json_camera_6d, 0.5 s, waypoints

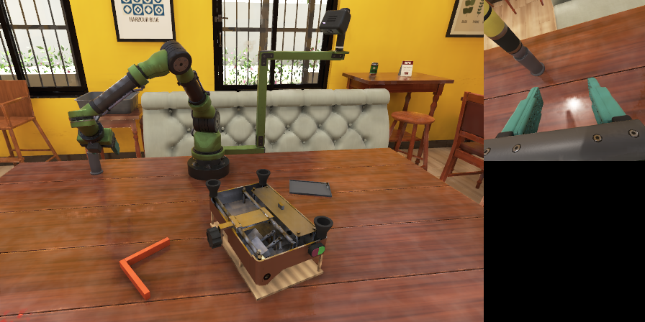R -474 -39 1003, -14 36 92, 99 3 14, 66. Camera 535, 1 -91 -42
{"arm": {"position": [-0.474, -0.039, 1.003], "rotation": [-0.021, -0.932, 0.361, 0.990, 0.031, 0.137], "gripper": 0.066}}

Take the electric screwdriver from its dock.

{"arm": {"position": [-0.563, -0.089, 1.048], "rotation": [-0.203, -0.970, 0.131, 0.926, -0.147, 0.348], "gripper": 0.066}}
